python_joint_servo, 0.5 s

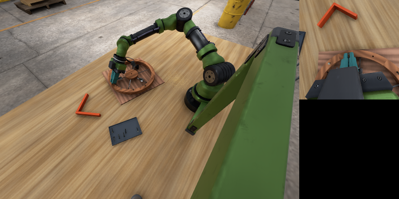R joints 32 70 74 93 -61 52 -48, 471 220 55, 6 57 -82, 98 -21 -7, 6. Camera 23 444 534, 34 -44 -83, -79 -61 0
arm.servo_j([0.563, 1.227, 1.283, 1.622, -1.060, 0.900, -0.839])
arm.gripper.move(0.006)

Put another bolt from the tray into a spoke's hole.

arm.servo_j([0.561, 1.232, 1.277, 1.623, -1.062, 0.893, -0.837])
arm.gripper.move(0.013)
